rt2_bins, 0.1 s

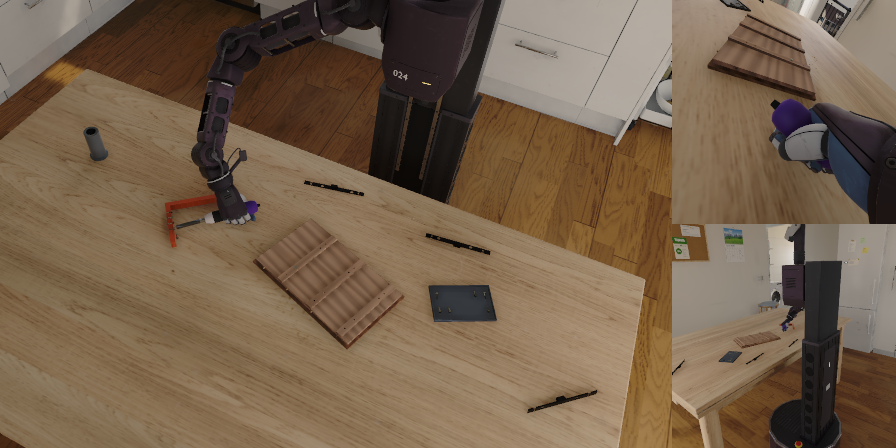R 396 -298 -1, -22 15 -96, 67 74 -4, 0, tips 31 55 86, 16 28 62, 5 27 62, -7 24 57, -18 27 49. Base. Camera 1189 255 1208, -58 -22 -79, -42 90 6

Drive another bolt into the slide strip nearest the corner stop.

0 128 128 128 128 128 128 255 128 128 128 128 128 128 128 128 128 128 128 128 128 128 128 128 128 128
